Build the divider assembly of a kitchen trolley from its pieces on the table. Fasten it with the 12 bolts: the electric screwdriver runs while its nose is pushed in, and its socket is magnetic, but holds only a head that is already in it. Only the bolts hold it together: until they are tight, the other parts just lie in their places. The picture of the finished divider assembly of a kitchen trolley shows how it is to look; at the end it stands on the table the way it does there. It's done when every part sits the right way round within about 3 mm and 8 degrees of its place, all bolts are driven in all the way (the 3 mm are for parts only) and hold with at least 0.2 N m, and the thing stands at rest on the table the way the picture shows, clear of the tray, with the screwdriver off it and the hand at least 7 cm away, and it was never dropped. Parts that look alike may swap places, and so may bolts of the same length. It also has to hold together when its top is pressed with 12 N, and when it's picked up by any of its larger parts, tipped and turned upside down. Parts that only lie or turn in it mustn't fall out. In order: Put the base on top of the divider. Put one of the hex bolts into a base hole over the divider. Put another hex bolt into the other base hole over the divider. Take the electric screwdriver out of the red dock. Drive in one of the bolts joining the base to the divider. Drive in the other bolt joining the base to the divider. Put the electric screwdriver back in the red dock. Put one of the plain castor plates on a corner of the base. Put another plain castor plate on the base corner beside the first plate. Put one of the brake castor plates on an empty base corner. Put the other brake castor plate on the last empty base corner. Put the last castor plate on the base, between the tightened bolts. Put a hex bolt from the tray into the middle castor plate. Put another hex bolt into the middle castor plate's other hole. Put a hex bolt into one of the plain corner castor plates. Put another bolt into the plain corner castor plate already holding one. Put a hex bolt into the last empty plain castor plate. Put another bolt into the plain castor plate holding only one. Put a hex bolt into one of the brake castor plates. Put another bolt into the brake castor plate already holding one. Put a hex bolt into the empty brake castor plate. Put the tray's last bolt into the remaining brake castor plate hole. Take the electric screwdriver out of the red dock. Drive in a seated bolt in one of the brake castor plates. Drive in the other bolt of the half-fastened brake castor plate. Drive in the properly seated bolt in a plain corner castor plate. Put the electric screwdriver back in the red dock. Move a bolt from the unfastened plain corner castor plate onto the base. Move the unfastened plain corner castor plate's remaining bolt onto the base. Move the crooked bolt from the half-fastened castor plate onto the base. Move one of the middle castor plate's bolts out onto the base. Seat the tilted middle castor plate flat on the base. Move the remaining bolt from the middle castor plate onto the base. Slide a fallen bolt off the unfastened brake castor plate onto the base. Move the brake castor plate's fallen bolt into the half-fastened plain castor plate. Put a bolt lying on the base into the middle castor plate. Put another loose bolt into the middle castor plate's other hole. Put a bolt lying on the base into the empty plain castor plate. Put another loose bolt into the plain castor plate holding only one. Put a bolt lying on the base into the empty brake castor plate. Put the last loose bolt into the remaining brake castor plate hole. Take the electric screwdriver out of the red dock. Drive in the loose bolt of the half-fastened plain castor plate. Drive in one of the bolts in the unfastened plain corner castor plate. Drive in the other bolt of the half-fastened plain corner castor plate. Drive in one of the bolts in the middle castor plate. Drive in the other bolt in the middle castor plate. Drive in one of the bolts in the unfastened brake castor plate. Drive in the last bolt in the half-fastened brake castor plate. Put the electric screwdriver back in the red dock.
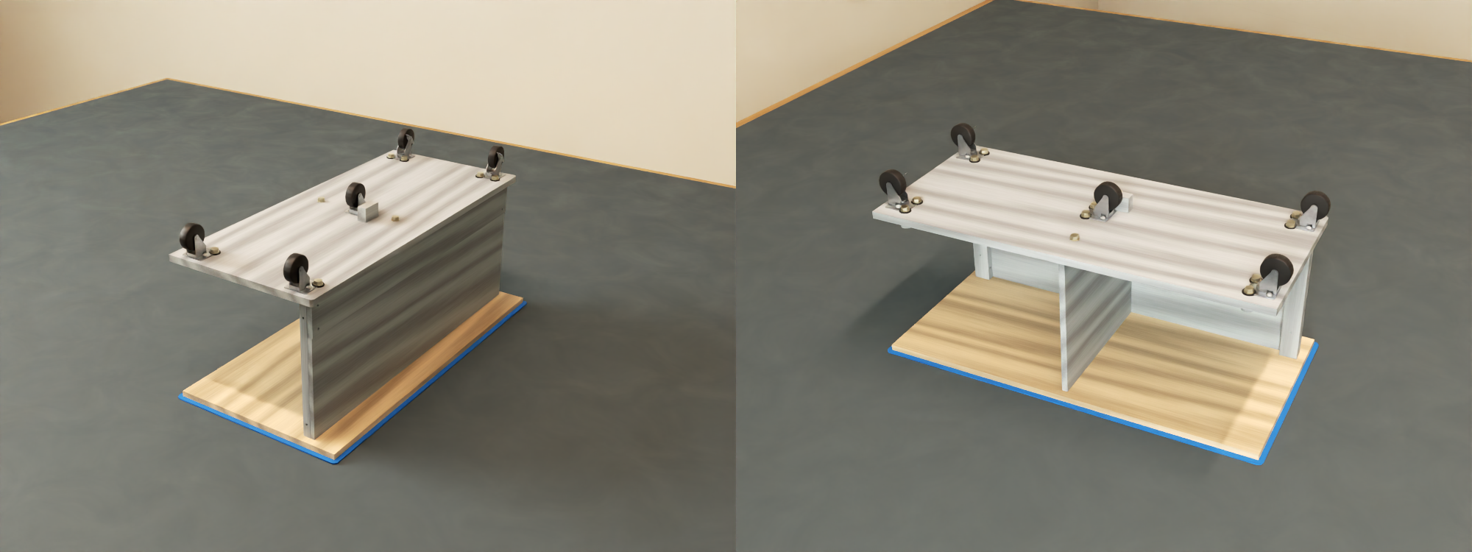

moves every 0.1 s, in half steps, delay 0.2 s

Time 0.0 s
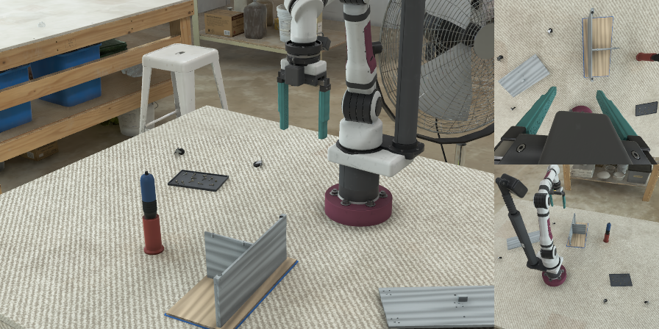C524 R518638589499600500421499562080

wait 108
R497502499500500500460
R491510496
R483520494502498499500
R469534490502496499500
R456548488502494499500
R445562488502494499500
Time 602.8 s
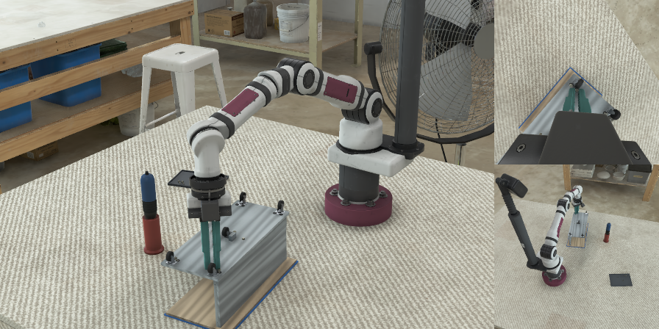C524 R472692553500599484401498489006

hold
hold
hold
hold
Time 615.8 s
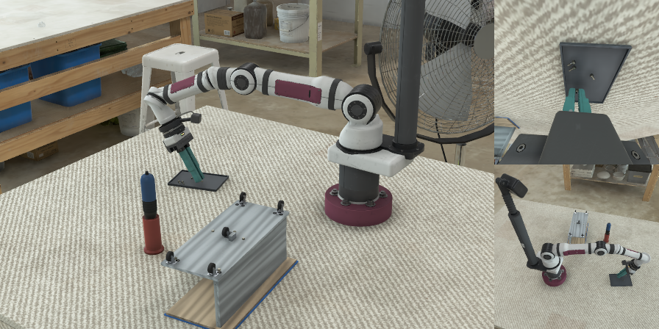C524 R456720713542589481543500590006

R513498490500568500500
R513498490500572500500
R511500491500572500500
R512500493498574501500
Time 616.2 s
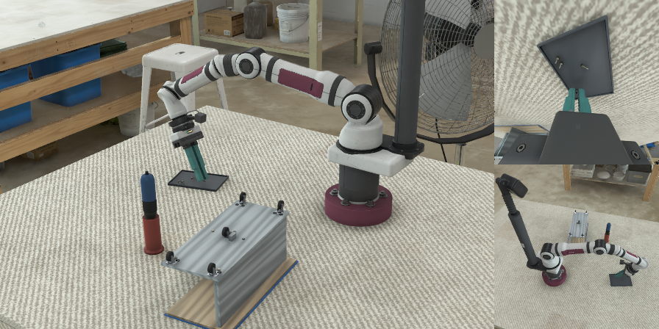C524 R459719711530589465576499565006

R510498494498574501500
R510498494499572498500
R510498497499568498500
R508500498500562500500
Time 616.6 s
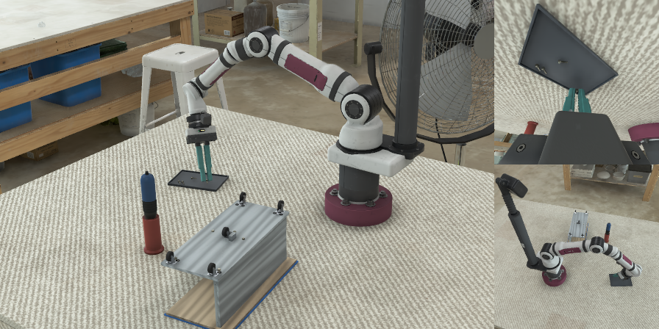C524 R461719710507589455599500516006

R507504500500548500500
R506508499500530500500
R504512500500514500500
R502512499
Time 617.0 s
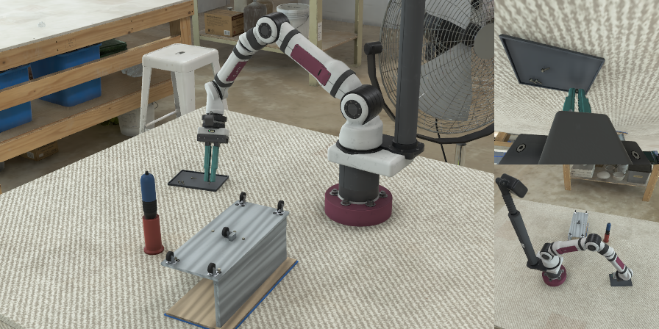C524 R463720709489589455597500475006

R500510500
R500508500
hold
hold
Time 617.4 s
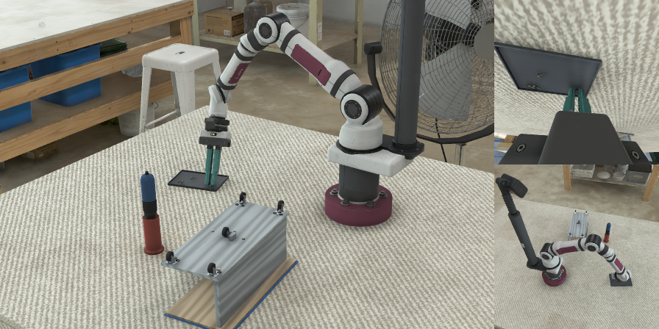C524 R464722709487589456596500472006

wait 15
R500502500500500500507
hold
hold
hold
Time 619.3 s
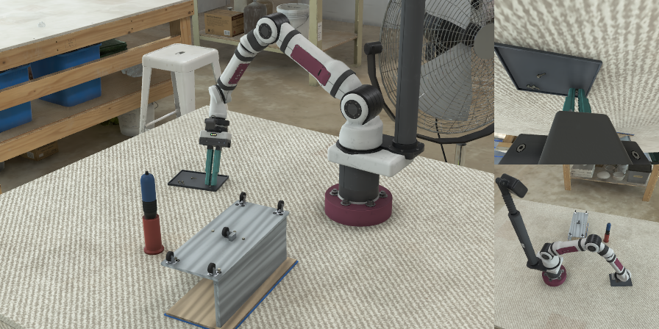C524 R464722709487589456596500472009

hold
R500500500
R499496498
R499490498
R500486500497500499507
R501484502489500502500
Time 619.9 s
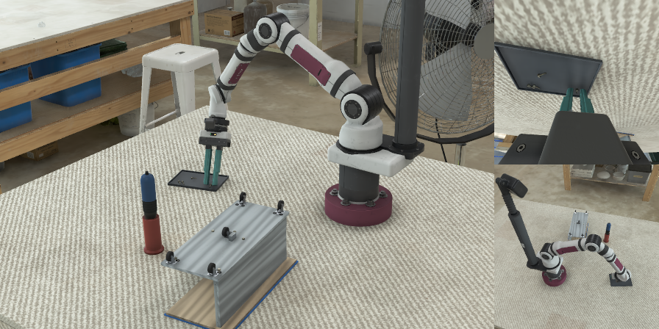C524 R464722709487589456596500472013

R501486502480498502500
R503490501469498506500
R503492501458498511500
R502494503449500516500
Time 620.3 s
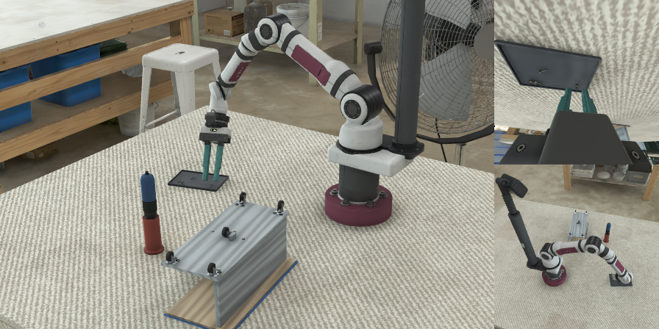C524 R464719709487584447596498473020

R503496505446502518500
R504496507452502516500
R502494508461504516500
R501496506470504513500
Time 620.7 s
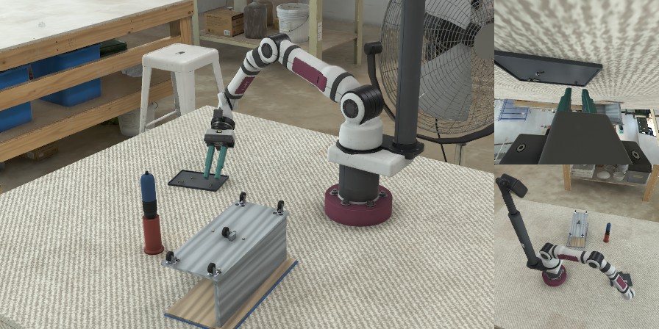C524 R465718710480558421596498474020

R502498503480502509500
hold
hold
R500500500500502500500
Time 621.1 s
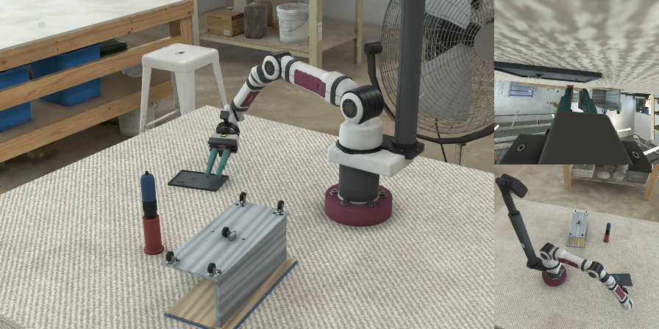C524 R465717711475540412596500473020

hold
hold
hold
hold
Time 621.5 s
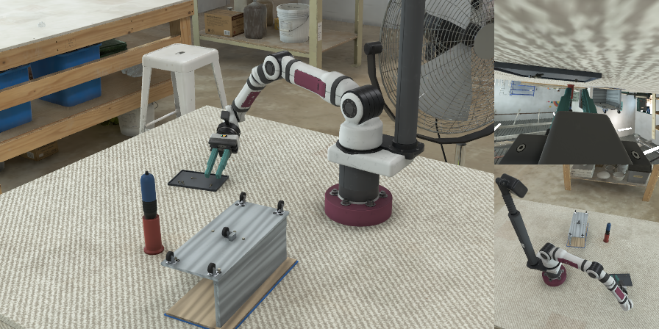C524 R465717711474540412596500472020

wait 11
R499504498
R498508497500498500494
R497514495
R494518494500498500496
R494518494
R498516497
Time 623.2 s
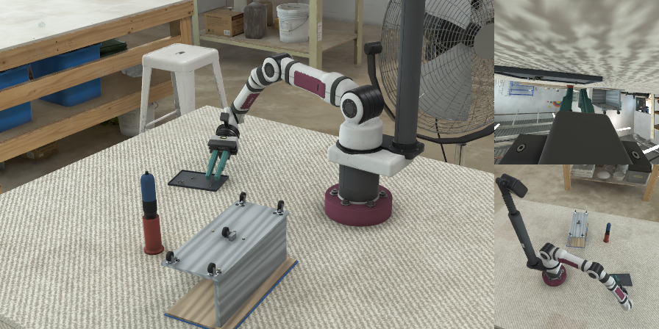C524 R465718710475540412596500473014

R499510498
hold
R500502500
R500502500500500500496
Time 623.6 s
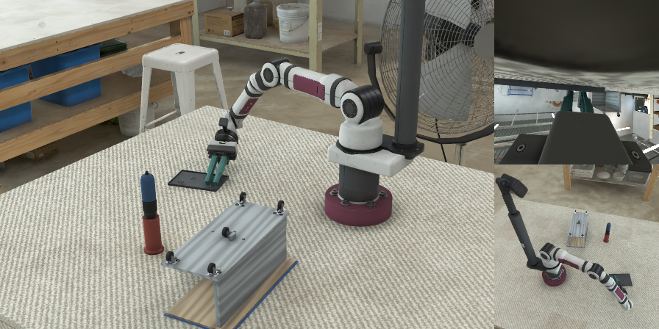C524 R464721709476540411596500473012

hold
hold
hold
R500502500500500500497
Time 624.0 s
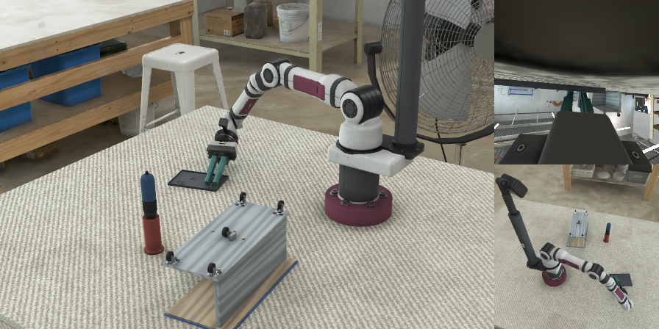C524 R464721709475539411596500473007

hold
hold
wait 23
R500500500
R500496500
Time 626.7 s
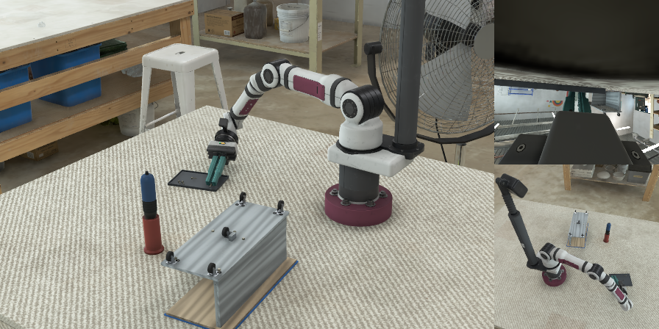C524 R464721709475539411596500473006

R500488500502500499500
R500478496
R497470488503498494500
R493464472506494487500
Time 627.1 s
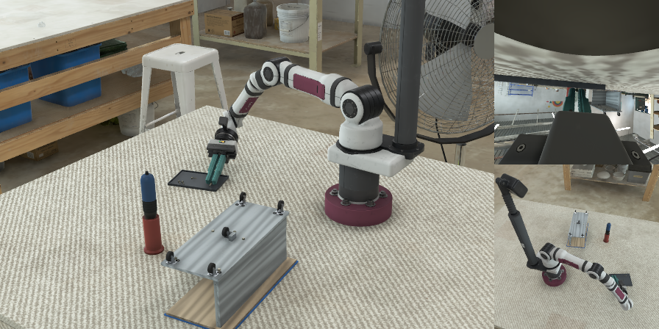C524 R464720709475540412596500473006

R490460455511492480500
R489458437518488471500
R490458423523488464500
R492460414529488462500
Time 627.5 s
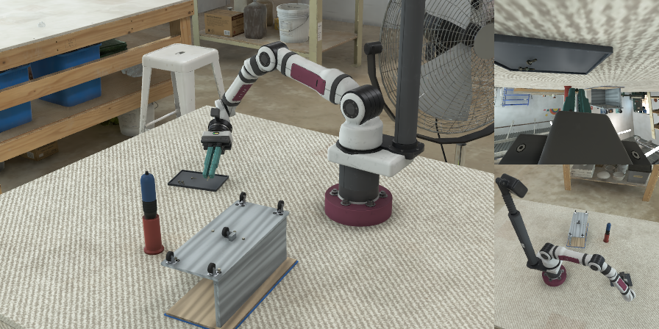C524 R462712702484548414597491476006

R496460412533490465500
R497460411534492467500
R500458412533494469500
R503458413533498474500
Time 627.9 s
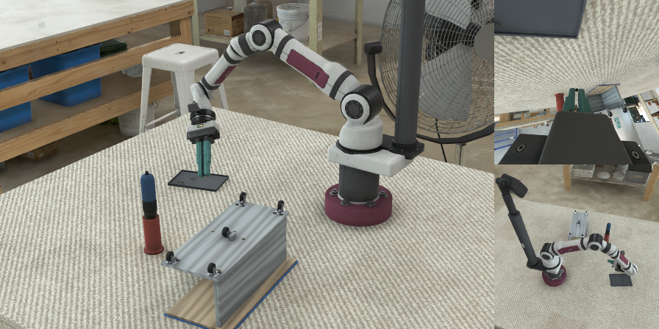C524 R461704684504568427593471479006

R505460412535500477500
R509462412535502480500
R514460411534504483500
R516458412534506487500
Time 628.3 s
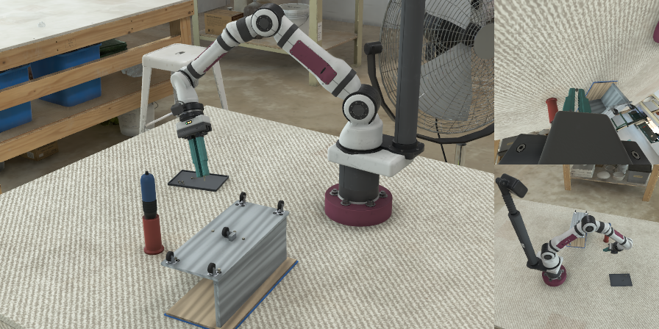C524 R463695666519583447588462471006

R517458414536506491500
R520460415536508495500
R525464416536508498500
R530468416538510501500
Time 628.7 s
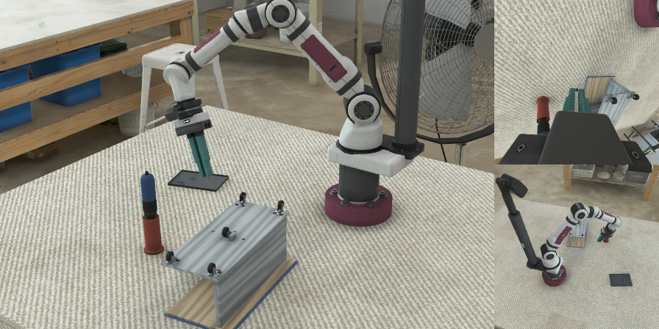C524 R467686648523593470583465457006

R535476417539512503500
R541488423538512506500
R543502431536512507500
R541514446529512506500
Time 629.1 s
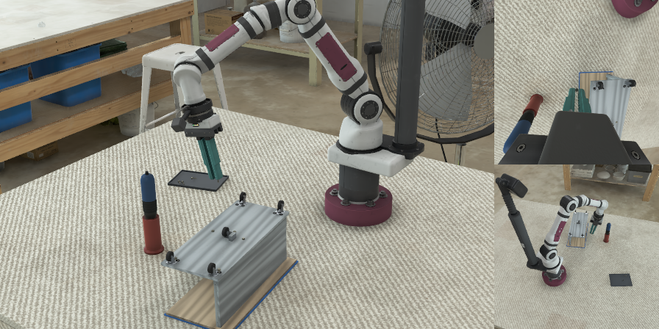C524 R474680631520598496580482443006

R533524465520508507500
R521530484512504505500
R513530495
R507522500
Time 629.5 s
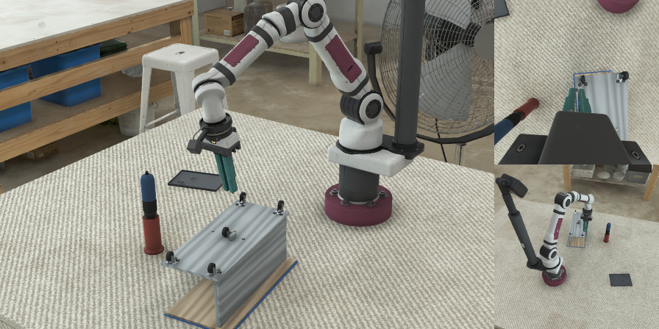C524 R482684621514598515576499436006

R503514501
hold
hold
hold
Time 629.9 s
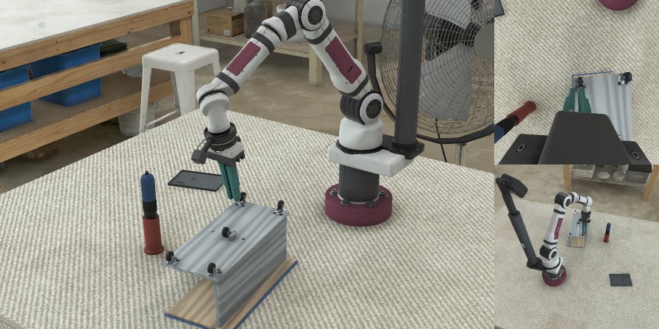C524 R483688621514598516576499435006

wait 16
R500502500
R503506501
R503508501
R502506499
R500506500
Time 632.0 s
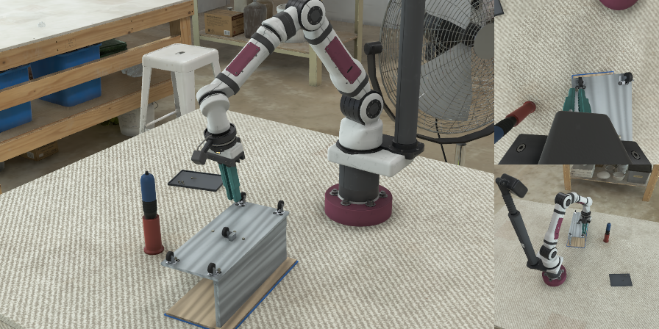C524 R483689621514598515576499435006

R500506500
R500504500
hold
hold
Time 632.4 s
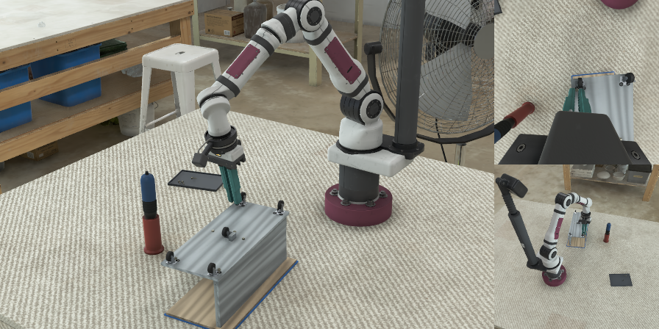C524 R483690621514598515576499435006

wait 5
R500502500
R498502501
R499502503501502502500
R498504501
hold
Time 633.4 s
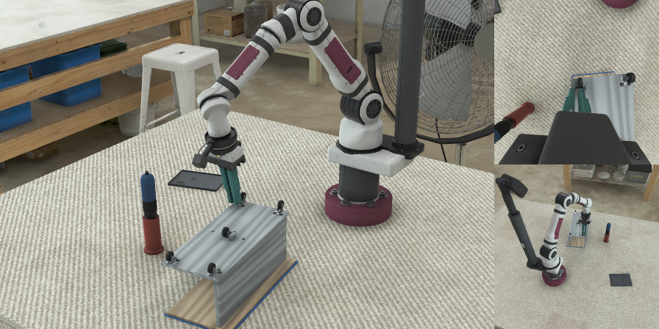C524 R483691621514598515576499435006

R500504500
hold
R500504500
hold
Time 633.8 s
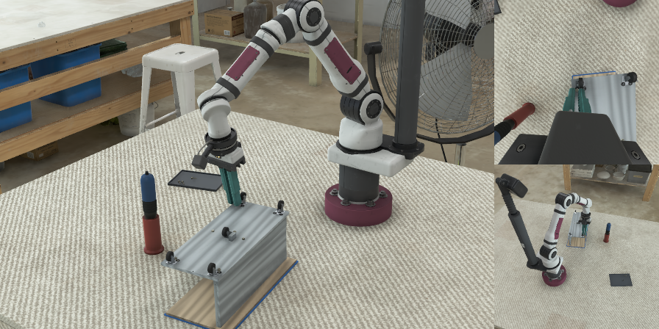C524 R483691621513598516576500434006

hold
hold
hold
hold
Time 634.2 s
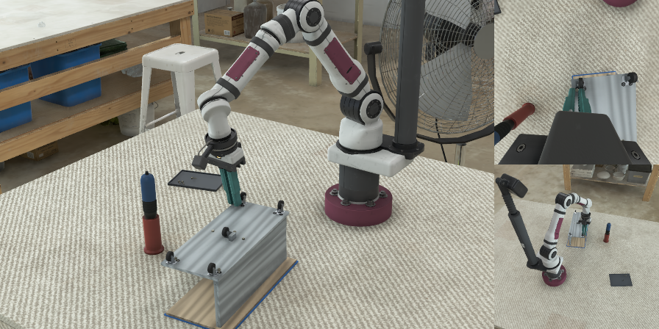C524 R483691621513598516576500434006

hold
hold
hold
hold
